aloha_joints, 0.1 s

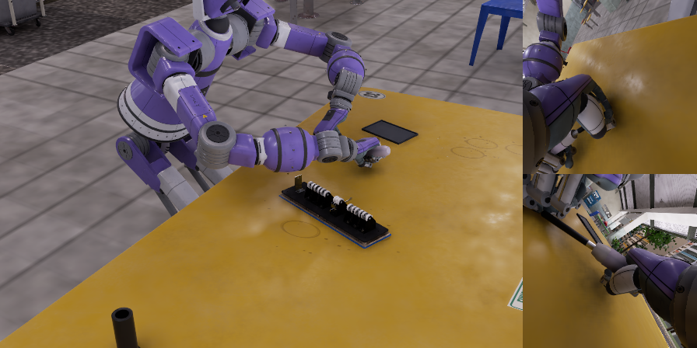R joints 94 30 -74 80 -72 28 109, 620 39 7, 40 37 -83, 4 90 43, 0, tips 35 65 102, 20 40 65, 5 39 65, -10 37 59. L joints 95 49 -75 112 91 -55 -62, 462 58 -2, 28 -10 -95, 34 94 0, 0, tips 19 -41 105, 19 -54 107, 6 -45 63, -10 -43 56. Torso joints 297. Base. Camera 1275 -1522 905, -49 73 -48, 84 54 -3
[1.667, 0.849, -1.311, 1.946, 1.595, -0.957, -1.083, 0.00, 0.019, -0.041, 0.105, 0.019, -0.054, 0.107, 0.006, -0.045, 0.063, -0.010, -0.043, 0.056, 1.648, 0.522, -1.292, 1.393, -1.258, 0.484, 1.904, 0.00, 0.035, 0.065, 0.102, 0.020, 0.040, 0.065, 0.005, 0.039, 0.065, -0.010, 0.037, 0.059, 0.297, 0.000, 0.000, 0.000]

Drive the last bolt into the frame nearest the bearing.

[1.665, 0.851, -1.313, 1.950, 1.583, -0.952, -1.080, 0.00, 0.018, -0.045, 0.104, 0.020, -0.051, 0.105, 0.006, -0.045, 0.063, -0.010, -0.043, 0.056, 1.650, 0.532, -1.313, 1.424, -1.283, 0.457, 1.933, 0.00, 0.034, 0.065, 0.101, 0.020, 0.047, 0.059, 0.005, 0.047, 0.060, -0.011, 0.044, 0.053, 0.296, 0.000, 0.000, 0.000]
